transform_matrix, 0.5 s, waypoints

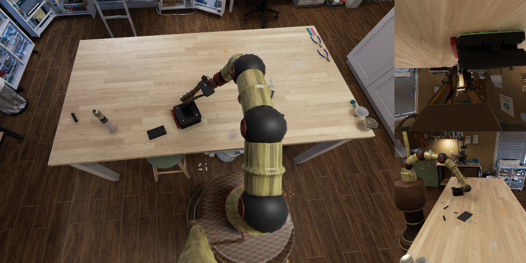R 646 203 85, -29 88 -38, -95 -31 1, 13. Base. Camera 42 186 965, 41 -4 -91, -9 -100 0
matrix: 0.111 -0.950 -0.293 0.646 -0.359 -0.313 0.879 0.203 -0.927 0.008 -0.376 0.085; gripper: 0.013
base: 0.000 0.000 0.000

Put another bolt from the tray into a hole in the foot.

matrix: 0.111 -0.950 -0.293 0.646 -0.359 -0.313 0.879 0.204 -0.927 0.008 -0.376 0.082
